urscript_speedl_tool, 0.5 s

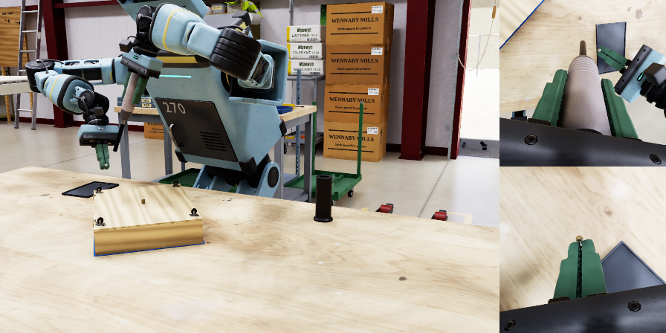R -427 320 1433, 25 81 -53, -83 -11 -55, 2. L -321 117 1367, -35 94 4, -73 -30 62, 33. Base. Camera 1168, 0 22 97, 100 1 0

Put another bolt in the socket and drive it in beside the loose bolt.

speedl(in_tool([0.093, -0.002, 0.024, -0.02, 0.63, -0.22]), a=5) # right
rq_move(255) # right
speedl(in_tool([0.000, 0.000, 0.000, 0.00, 0.00, 0.00]), a=5) # left
rq_move(254) # left
set_base([0.000, 0.000, 0.000])
